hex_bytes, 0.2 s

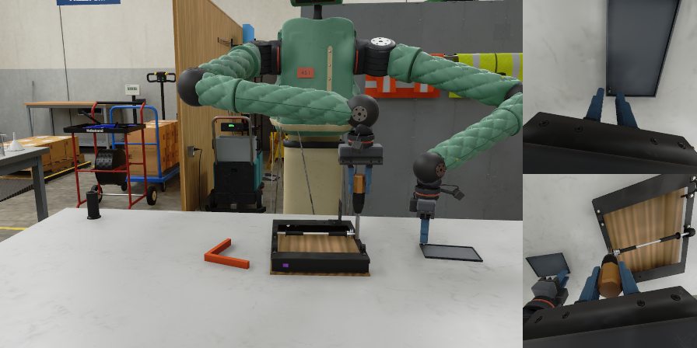R 263 282 1107, 2 100 6, -99 2 10, 31. L 477 445 1174, 1 100 -1, -39 -1 -92, 22. Camera 475, 0 21 98, 100 0 0

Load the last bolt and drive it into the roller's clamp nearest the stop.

8137F57F27DE7EF808CFB7F6806802800800803CD0
